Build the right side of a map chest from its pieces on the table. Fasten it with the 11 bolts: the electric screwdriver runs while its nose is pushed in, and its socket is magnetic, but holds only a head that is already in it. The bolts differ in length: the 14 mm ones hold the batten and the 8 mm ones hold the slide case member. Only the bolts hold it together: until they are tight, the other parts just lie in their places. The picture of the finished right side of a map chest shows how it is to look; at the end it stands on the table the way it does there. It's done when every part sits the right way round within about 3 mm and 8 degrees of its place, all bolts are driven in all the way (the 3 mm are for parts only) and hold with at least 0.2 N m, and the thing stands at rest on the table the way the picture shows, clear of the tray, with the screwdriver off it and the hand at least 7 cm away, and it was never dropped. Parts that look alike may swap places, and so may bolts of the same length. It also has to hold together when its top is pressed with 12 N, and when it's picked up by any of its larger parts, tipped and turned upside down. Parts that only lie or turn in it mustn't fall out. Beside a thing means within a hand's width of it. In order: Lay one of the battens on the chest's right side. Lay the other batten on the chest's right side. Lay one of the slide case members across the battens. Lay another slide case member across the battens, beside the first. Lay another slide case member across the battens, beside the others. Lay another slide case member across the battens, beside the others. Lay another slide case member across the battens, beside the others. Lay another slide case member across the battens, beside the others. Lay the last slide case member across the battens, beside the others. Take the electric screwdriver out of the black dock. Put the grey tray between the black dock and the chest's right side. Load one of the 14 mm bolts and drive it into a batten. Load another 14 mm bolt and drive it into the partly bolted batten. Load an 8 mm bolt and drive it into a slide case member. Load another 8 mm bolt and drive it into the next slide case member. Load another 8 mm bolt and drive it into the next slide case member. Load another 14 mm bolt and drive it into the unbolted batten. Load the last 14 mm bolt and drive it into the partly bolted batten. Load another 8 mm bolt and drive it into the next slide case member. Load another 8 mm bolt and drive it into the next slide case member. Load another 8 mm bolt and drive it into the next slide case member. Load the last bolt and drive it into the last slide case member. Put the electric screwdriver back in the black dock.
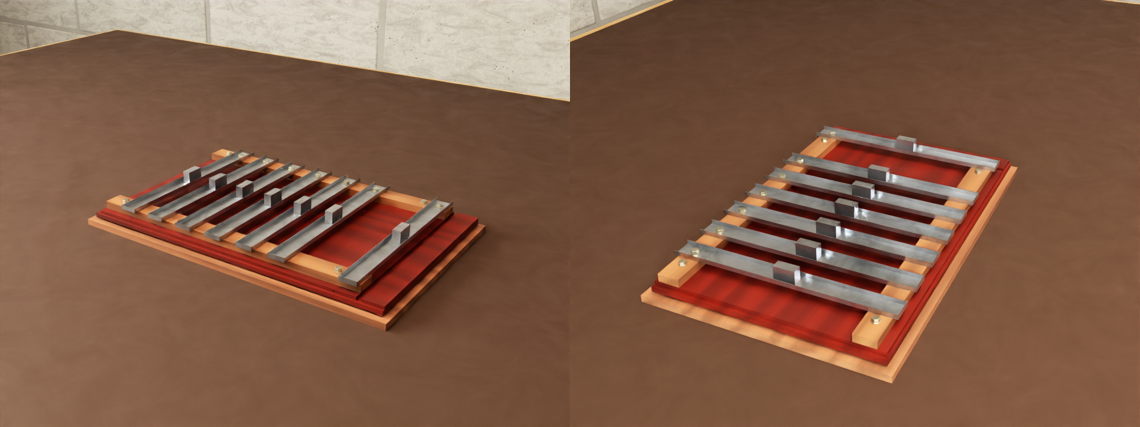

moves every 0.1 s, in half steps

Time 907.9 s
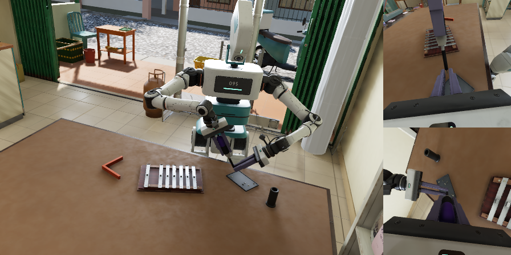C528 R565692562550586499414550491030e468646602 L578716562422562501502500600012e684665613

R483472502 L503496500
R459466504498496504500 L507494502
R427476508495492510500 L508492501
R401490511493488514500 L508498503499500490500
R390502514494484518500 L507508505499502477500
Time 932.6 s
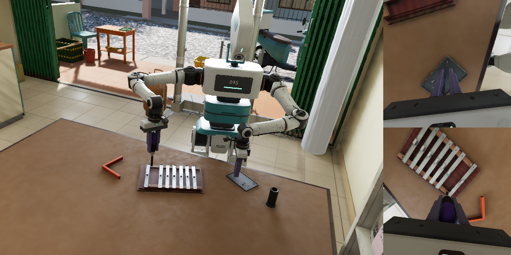C528 R472704573498600499417498444030e439637640 L583729567499600499505501600012e654651589

hold
hold
hold
hold
R501508502
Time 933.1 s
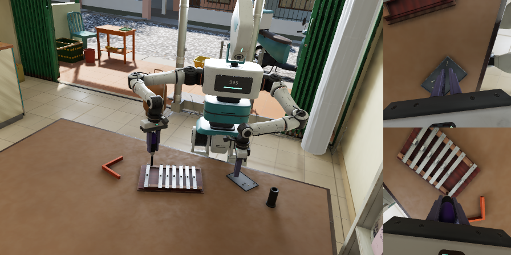C528 R472704573498600499417498444030e439637640 L583729567499600499505501600012e654651589

hold
R501510502
hold
hold
hold
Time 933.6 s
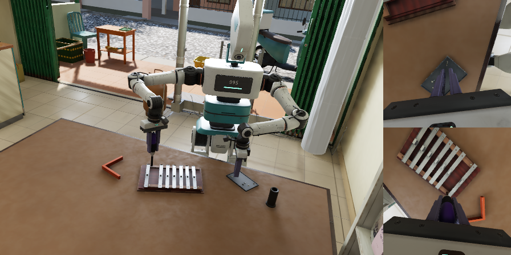C528 R472705573498600499417498444030e439637640 L583729567499600499505501600012e654651589

hold
hold
hold
hold
hold
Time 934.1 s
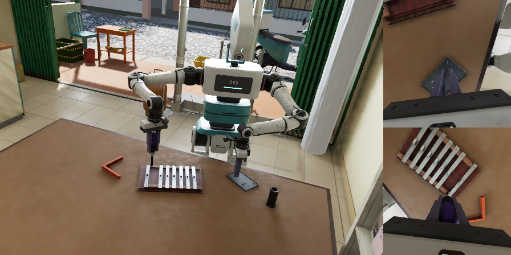C528 R472705573498600499417498444030e439637640 L583729567499600499505501600012e654651589

R500510503
hold
hold
hold
R500508500
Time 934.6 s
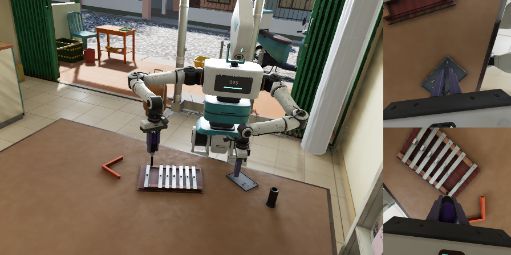C528 R472705573499600499417498444030e439637640 L583729567499600499505501600012e654651589

hold
hold
hold
hold
hold
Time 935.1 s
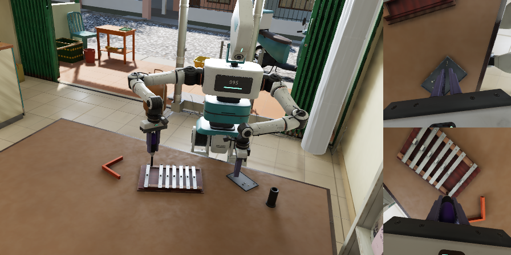C528 R472705573499600500417499444030e439637640 L583729567499600499505501600012e654651589

hold
hold
hold
hold
hold
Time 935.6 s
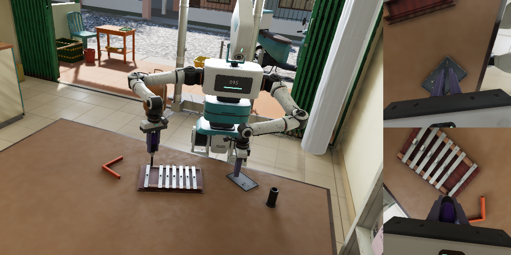C528 R472705573499600500417499444030e439637640 L583729567499600499505501600012e654651589

hold
hold
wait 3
R500504500
R499498498
R499498498
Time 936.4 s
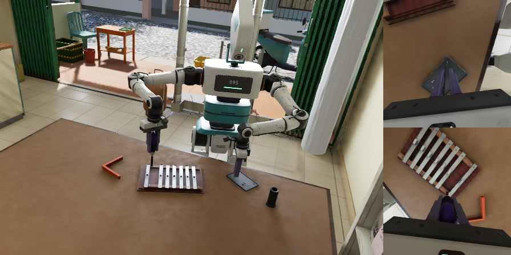C528 R472704573499600500417499444030e439637640 L583729567499600499505501600012e654651589

R497500497
R498502486513500499500
R499502474528500502500
R501504467535500504500
R501504470534500505500
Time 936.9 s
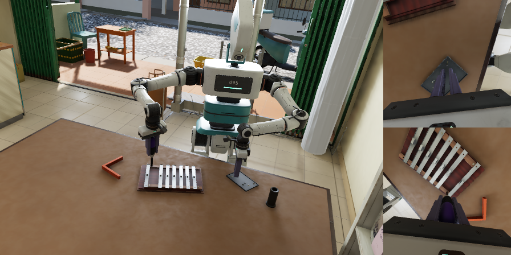C528 R472705567499597523417512445030e446640625 L583729566499600500505501600012e654651589

R500506473531500502500
R500506476528500502500e556496427
R501498483518500503500
R501490492e514484483
R499478496
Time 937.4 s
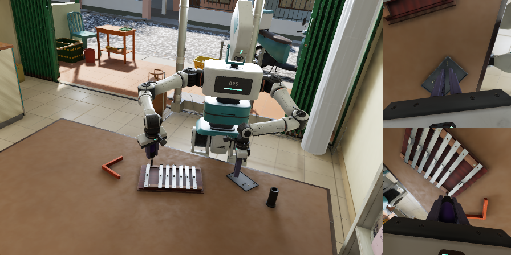C528 R472704563498592539417520448030e458639609 L583729566499600499505501600012e654652589

R499468496e499470498
R500460494e500462497 Le496494501
R502456499
R501472502e500478500
R500492500
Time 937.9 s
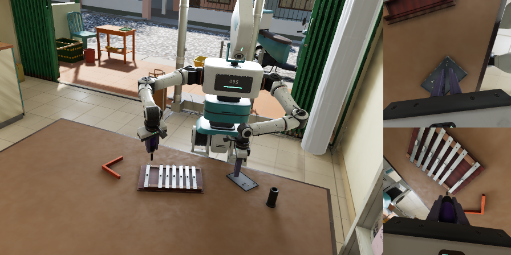C528 R472696562498592539417520448030e458632609 L583729567499600500505500600012e654651589

hold
R500500500
hold
hold
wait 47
L496502501
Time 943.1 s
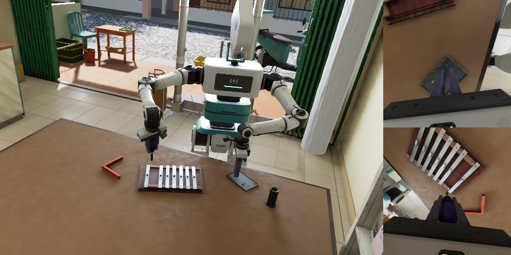C528 R472696562498592539417520448030e458631609 L583729566499600500505501600012e654650589

L489506502502502499500
L487510501
L492512499
L496512501
L498512501
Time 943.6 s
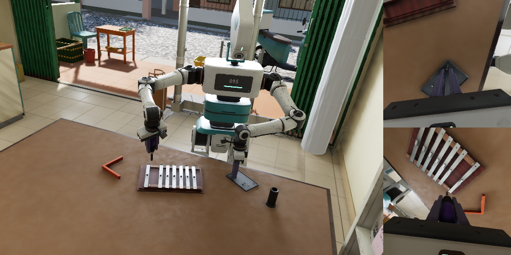C528 R472696562498592539417520448030e458631609 L580732567500600500506500600012e651652589

L498510501
hold
hold
L503498500498500501497
hold
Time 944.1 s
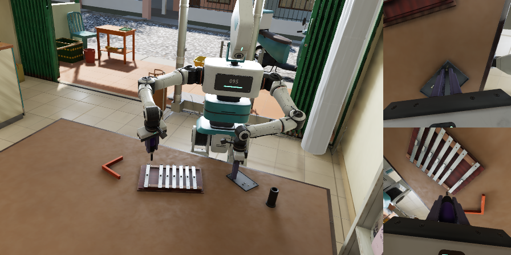C528 R472696562498592539417520448030e458631609 L580733567499600500506500600012e651652589

L500500500500500500508
L500500500502500499497
L500500500
hold
L500500500498500501497
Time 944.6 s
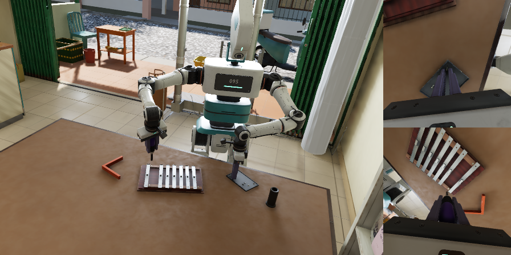C528 R472696562498592539417520448030e458631609 L580733567500600500506500600007e651652589

hold
hold
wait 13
L500498500
L500496500500502500500
L510496499500514500500
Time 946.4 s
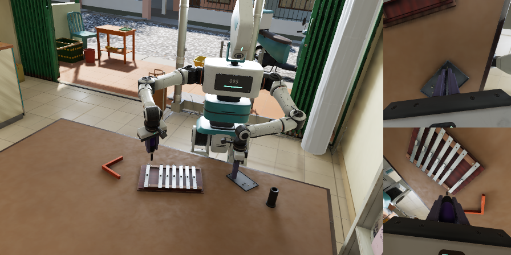C528 R472696562498592539417520448030e458631609 L580733567499600500508500600007e651652589

L523498499500526500500
L528500499500532500500
L527500498500532500500
L517500498500522500500
L507502499500508500506
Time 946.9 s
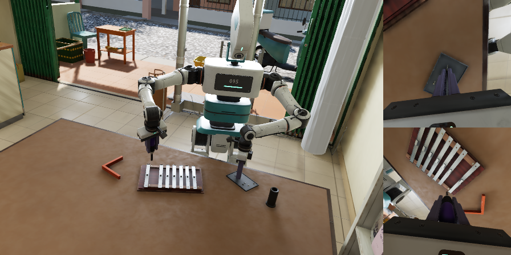C528 R472696562498592539417520448030e458631609 L586733566499600500532501595007e657650590

hold
hold
hold
hold
L500496500
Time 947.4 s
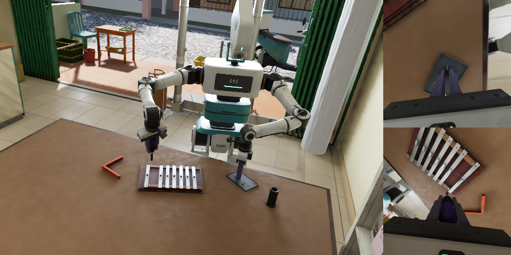C528 R472696562498592539417520448030e458631609 L586733566499600500532500595013e657650590

L500488500
L500484500
L500484500
L500490500
hold
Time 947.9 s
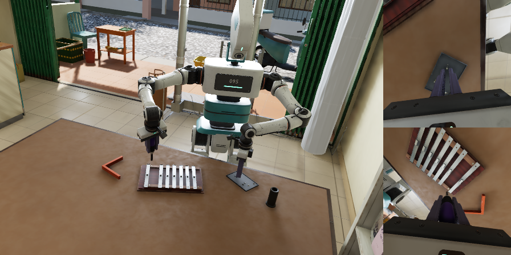C528 R472696562498592539417520448030e458631609 L586730566499600500532501595013e657649590

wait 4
L500500500500500500497
L498500501500484500500
L497498503500460500500
L495498504500442500508
L493500504500432500500
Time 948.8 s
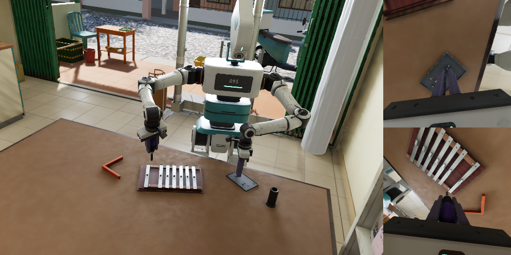C528 R472696562498592539417520448030e458631609 L586729567500600500499500600010e657650590

L493500504500428500500
L495500504500428500500
L494500505500428500500
L493500504500428500500
L493500504500428500500
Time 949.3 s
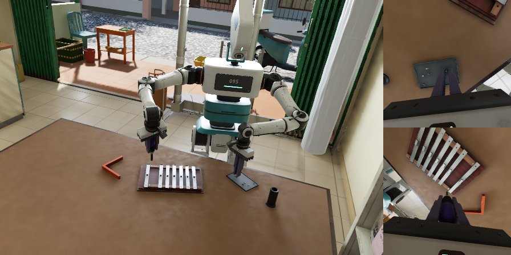C528 R472696562498592539417520448030e458631609 L584729568500600500436500577011e655654591

L494500502500426500503
L494500505500426500500
L494500505500428500500
L493498504500428500500
L493500504500428500497
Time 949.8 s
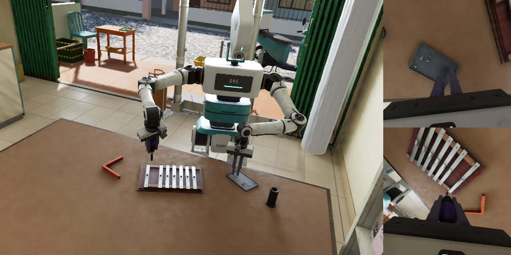C528 R472696562498592539417520448030e458631609 L582729569500600500402500517014e654658592

L494500502500426500500
L495500504500426500500
L495500504500428500508
L494500502500428500500
L493500504500428500500
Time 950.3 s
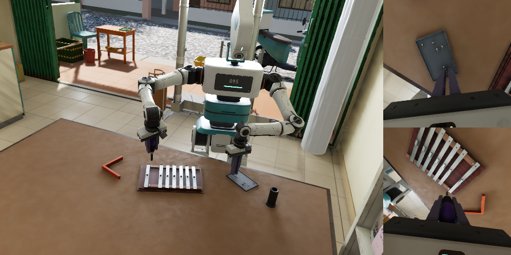C528 R472696562498592539417520448030e458631609 L581729570500600500413500450012e652662594

L493500504499430498500
L494500505500440500497
L497500503500452500500
L498500501500470500500
L498500501500488500508
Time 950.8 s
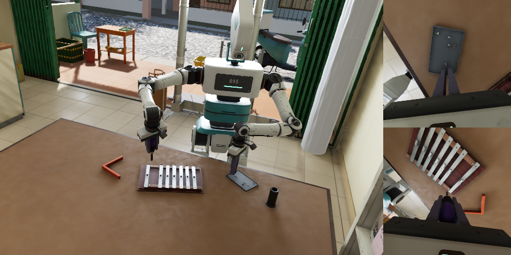C528 R472696562498592539417520448030e458631609 L579729571500600500442500418007e650666595

hold
hold
hold
hold
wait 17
L506502498500510500500
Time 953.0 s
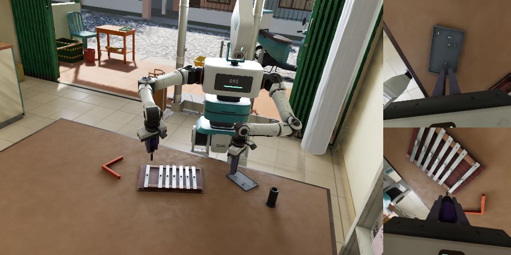C528 R472696562498592539417520448030e458631609 L579729571500600500443500418010e650666595

L512506495500522500500
L512510495500522500500
L509514498502516499500
L504516499502510499500
L500514500
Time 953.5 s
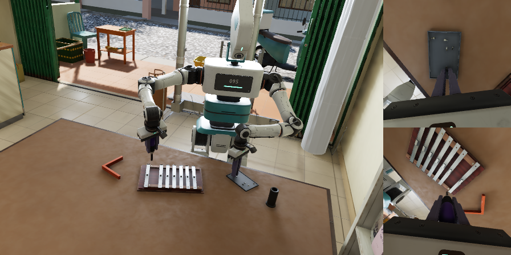C528 R472696562498592539417520448030e458631609 L582732570501600501431501428010e652665595

L500510500
hold
L501502502
L501502502500500500497
hold
hold
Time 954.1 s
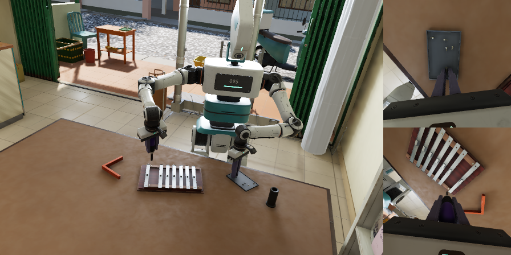C528 R472696562498592539417520448030e458631609 L582733570501600500430501428003e652666596

L501502502500500500497
hold
hold
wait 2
L501502502500500500508
hold
